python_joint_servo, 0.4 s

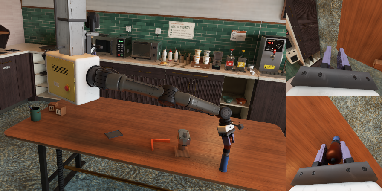R joints 76 67 -113 21 -78 59 57, 382 -894 191, -6 -39 -92, -99 15 0, 36. L joints 78 67 -53 114 66 -97 -37, 526 403 469, 55 15 -82, -79 -21 -57, 20. Torso joints 384. Base. Camera -910 -1217 867, 76 56 -33, 61 -79 6
right.servo_j([1.332, 1.165, -1.972, 0.359, -1.358, 1.027, 0.992])
right.gripper.move(0.036)
left.servo_j([1.363, 1.171, -0.924, 1.995, 1.156, -1.685, -0.637])
left.gripper.move(0.020)
torso.move(0.384)
base.move(0.000, 0.000, 0.000)

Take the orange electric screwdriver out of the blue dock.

right.servo_j([1.350, 1.174, -1.978, 0.376, -1.371, 1.031, 0.999])
right.gripper.move(0.026)
